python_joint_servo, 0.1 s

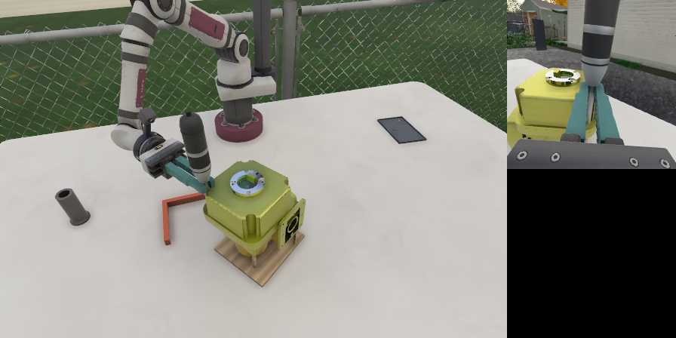R joints 45 51 102 64 101 -5, 481 -142 208, 79 61 -4, 61 -79 0, 9. Camera 866 -125 561, -74 15 -65, 22 97 -4
arm.servo_j([0.784, 0.895, 1.776, 1.111, 1.769, -0.082])
arm.gripper.move(0.009)

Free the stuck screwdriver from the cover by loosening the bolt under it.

arm.servo_j([0.787, 0.893, 1.784, 1.095, 1.775, -0.092])
arm.gripper.move(0.000)
